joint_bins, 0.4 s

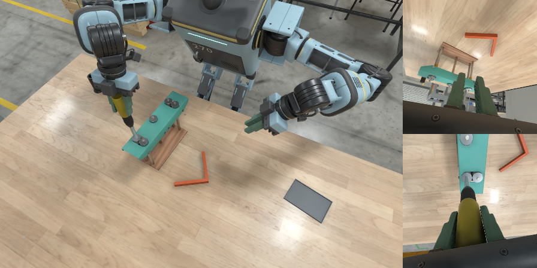R joints 142 12 -85 64 -84 98 -136, 615 -56 342, 22 4 -97, -17 99 0, 35. L joints 108 79 -57 117 118 -73 -31, 453 289 265, 23 -61 -76, 94 34 1, 17. Torso joints 353. Base. Camera 904 369 901, -47 -27 -84, -46 89 -2

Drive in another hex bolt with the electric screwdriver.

135 123 131 116 131 135 123 36 128 129 128 129 128 128 128 40 128 128 128 128
